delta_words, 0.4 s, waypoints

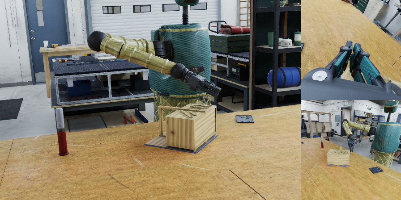R 319 397 1843, 80 44 -42, -44 -4 -89, 6. Base. Camera 626, -1 22 97, 100 5 0

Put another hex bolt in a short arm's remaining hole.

R left 34 up 4 near 30 tipnear 3 tipright 10 close 6 B500500500
